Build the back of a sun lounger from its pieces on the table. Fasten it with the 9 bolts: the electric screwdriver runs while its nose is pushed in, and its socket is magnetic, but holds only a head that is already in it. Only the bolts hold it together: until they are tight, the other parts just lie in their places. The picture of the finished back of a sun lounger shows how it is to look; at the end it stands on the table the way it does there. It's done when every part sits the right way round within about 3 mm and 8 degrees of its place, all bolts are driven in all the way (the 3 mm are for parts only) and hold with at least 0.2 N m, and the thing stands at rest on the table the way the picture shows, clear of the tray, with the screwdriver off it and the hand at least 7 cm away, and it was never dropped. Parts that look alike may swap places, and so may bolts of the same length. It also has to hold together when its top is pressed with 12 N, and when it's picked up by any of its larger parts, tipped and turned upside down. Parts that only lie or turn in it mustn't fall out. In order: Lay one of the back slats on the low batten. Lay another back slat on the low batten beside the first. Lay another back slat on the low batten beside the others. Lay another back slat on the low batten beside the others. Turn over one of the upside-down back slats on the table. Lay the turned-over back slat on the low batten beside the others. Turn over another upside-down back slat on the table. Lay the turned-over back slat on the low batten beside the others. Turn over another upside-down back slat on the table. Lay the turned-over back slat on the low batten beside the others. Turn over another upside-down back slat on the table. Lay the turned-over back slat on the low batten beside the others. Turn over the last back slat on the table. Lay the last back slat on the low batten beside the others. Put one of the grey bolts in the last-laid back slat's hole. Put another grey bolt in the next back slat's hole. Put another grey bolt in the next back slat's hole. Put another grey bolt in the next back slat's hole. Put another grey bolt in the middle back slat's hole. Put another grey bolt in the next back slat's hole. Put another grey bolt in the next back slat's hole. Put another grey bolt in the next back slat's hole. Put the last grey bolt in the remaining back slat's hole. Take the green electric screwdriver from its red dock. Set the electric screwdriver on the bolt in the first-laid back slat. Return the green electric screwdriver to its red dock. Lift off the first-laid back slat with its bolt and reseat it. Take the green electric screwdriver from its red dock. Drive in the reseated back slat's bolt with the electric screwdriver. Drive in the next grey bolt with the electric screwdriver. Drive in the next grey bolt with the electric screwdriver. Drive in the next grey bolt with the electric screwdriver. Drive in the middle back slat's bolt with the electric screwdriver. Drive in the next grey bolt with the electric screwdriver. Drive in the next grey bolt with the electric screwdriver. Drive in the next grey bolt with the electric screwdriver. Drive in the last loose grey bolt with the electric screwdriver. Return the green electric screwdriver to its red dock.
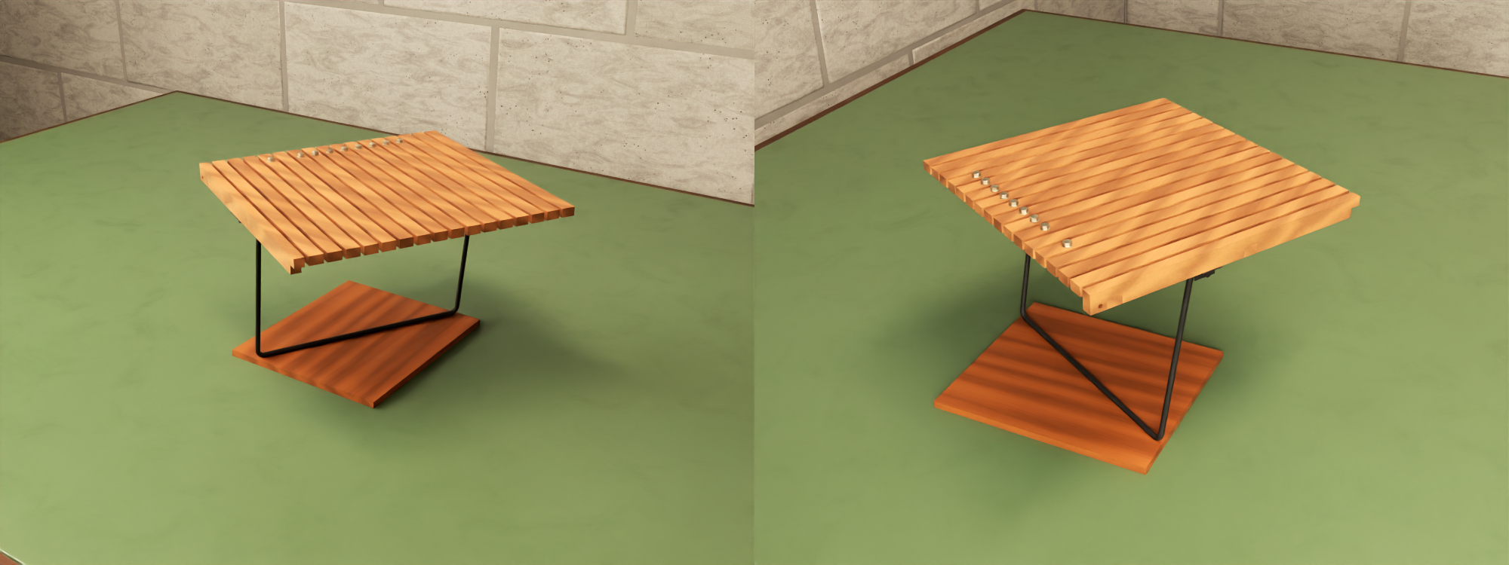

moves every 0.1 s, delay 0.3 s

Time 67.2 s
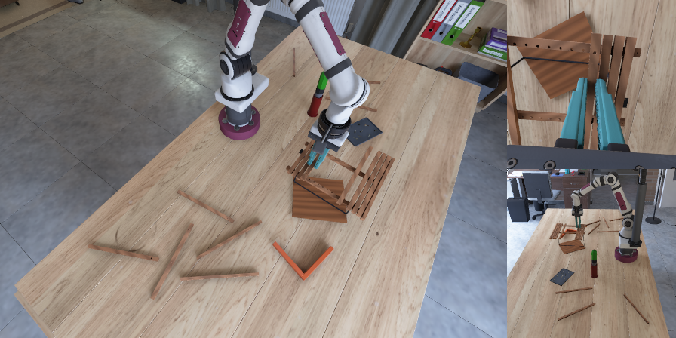C560 R544639334495600494420500560010

hold
hold
hold
hold
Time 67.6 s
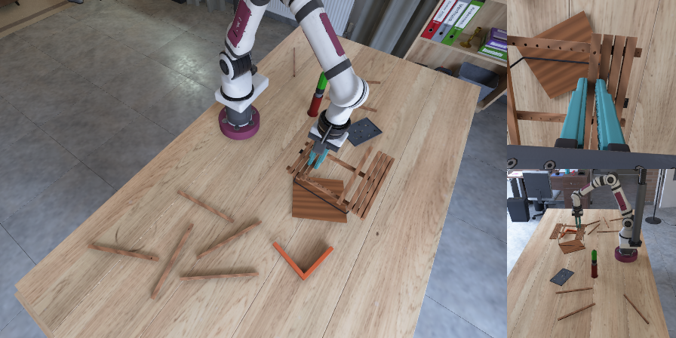C560 R544639334496600494420500560010

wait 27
R500500500500500500515
R500500500500500500507
hold
hold
hold
hold
hold
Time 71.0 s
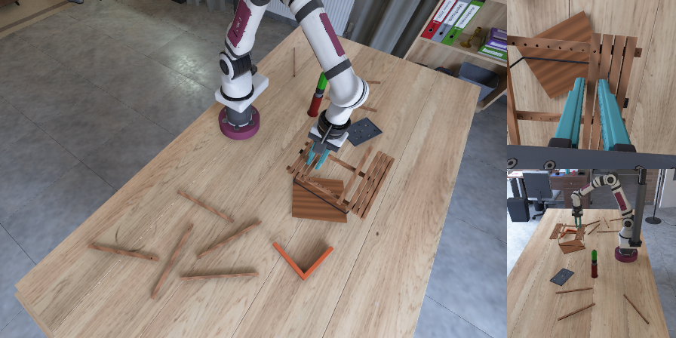C560 R544639334496600494420500560017

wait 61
R498494499
R495484495500501499500
R486481487499503498523
R473487477498506498500
R463493471498509498500
R459496469497509498500
R458500469497509499500
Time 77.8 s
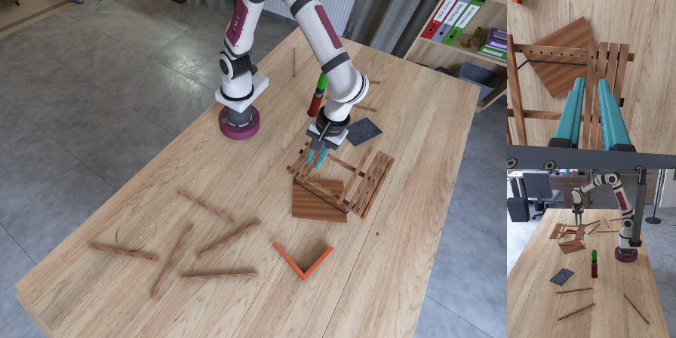C560 R541634331497600493421502562017

R457506469498509499500
R458513470500508500500
R460519470501507501500
R464525472501506501500
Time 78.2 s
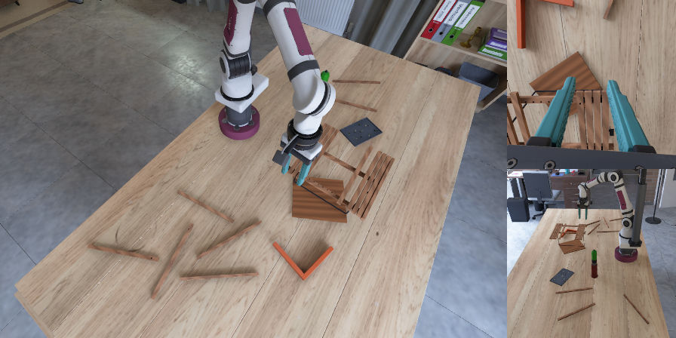C560 R524632318500600490430507571040

R467530475501506501500
R467533477502506501500
R466535479503506501500
R465535482502505501500
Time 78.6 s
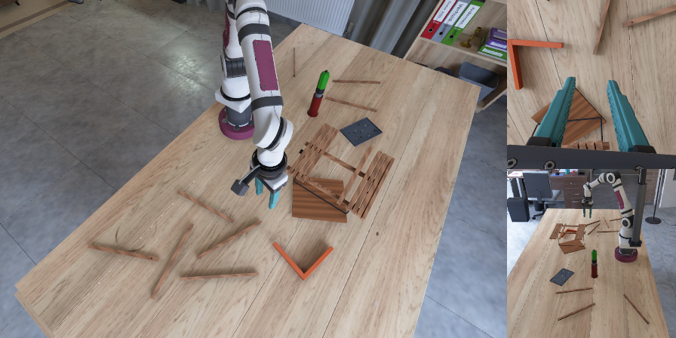C560 R506639305500600492438506579040

R464535485502505500500
R469532489502505500500
R477525493501504500500
R485516496
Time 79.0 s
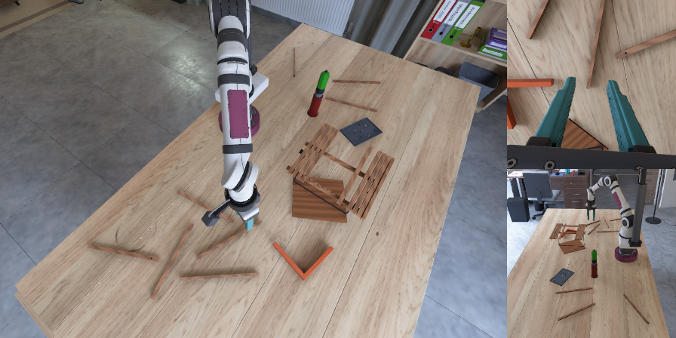C560 R492654296500600497445502584040

R493507498
R499502499
hold
hold
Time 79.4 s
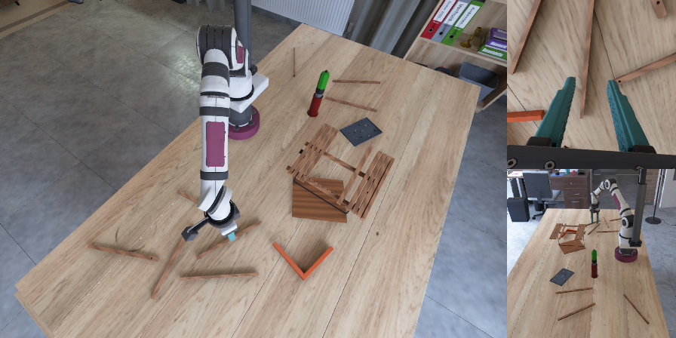C560 R481665293501600500450500587040

hold
hold
hold
hold
hold
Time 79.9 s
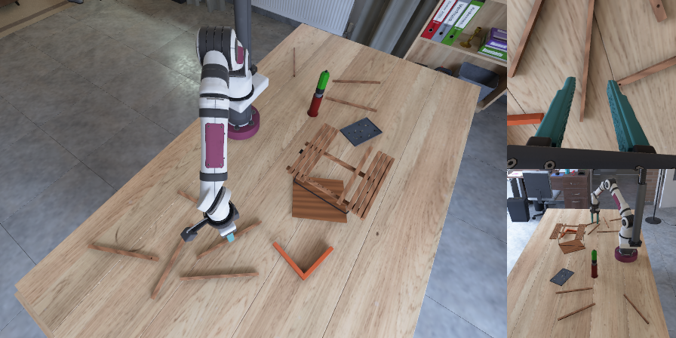C560 R481665292500600500450500587040

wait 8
R500504500
R500512501
R499520501
R500524501
R500524501500501500500
R500519500
R499513500
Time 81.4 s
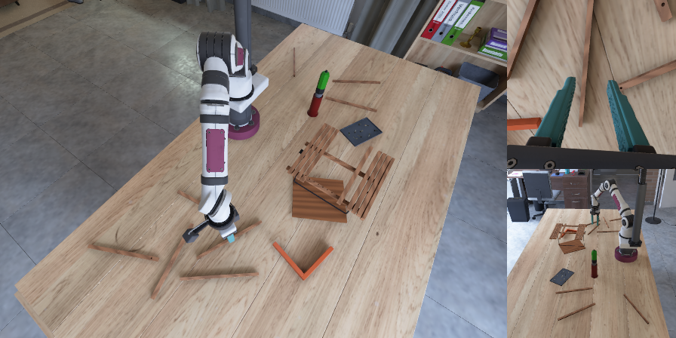C560 R481670293500600500450500587040

R499508501
R499504502
R498502503
R498500503
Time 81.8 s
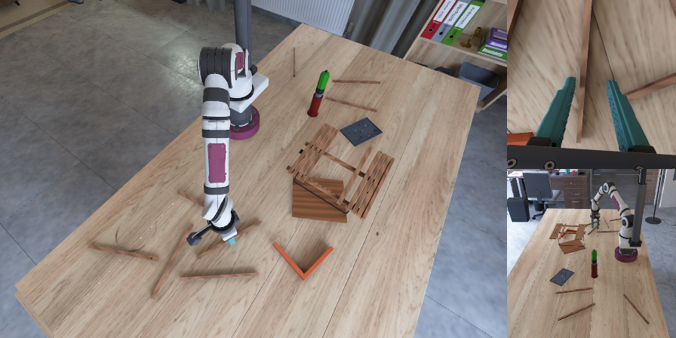C560 R481679293500600500451500587040

R499498503
R498498504
R498499504
R498499504
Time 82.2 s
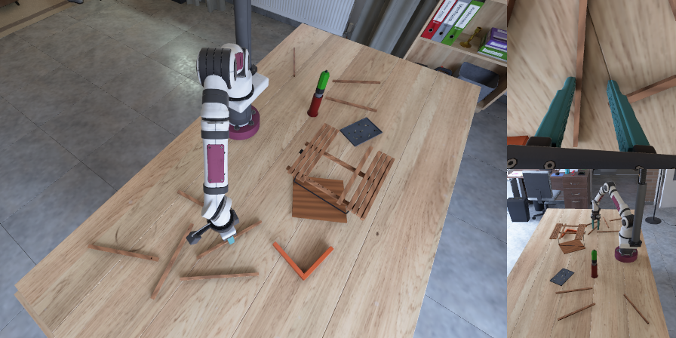C560 R480680294500600500451500587040

R497499503
R497499503
R498498504
R498498503
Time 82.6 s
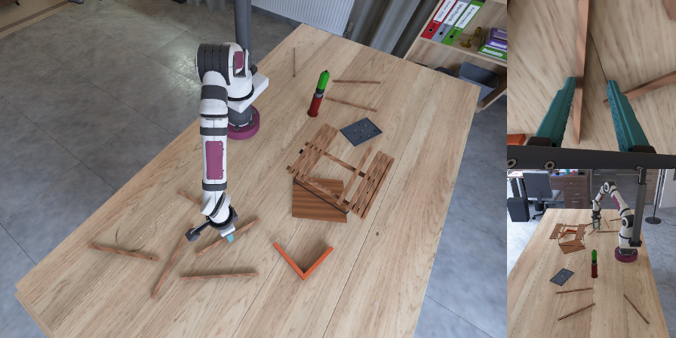C560 R479679296500600500451500587040

R499499501
hold
hold
hold
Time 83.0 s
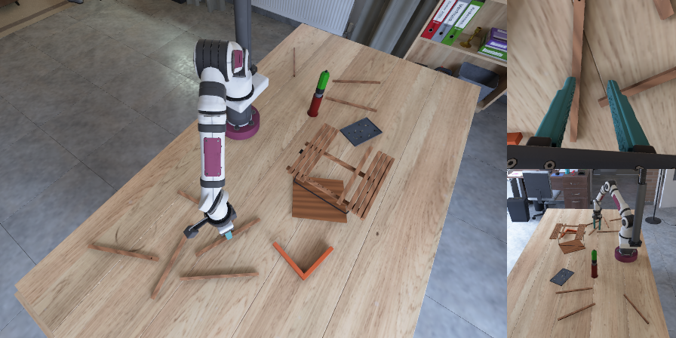C560 R478679297500600500451500587040

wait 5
R499494499
R497483497
R492475490500500500484
R485473479
R482477475
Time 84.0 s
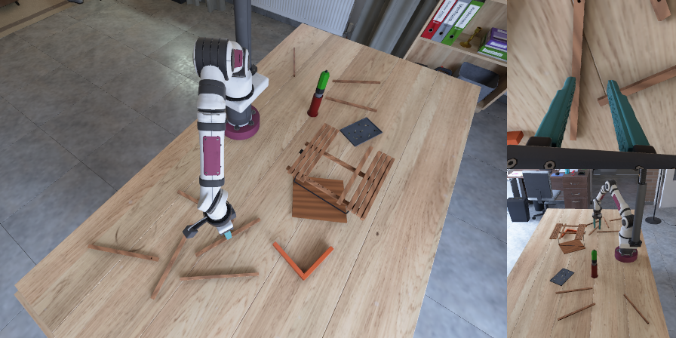C560 R478677297500600500451500587040

R484482478
R489488486
R495495494
R499499498
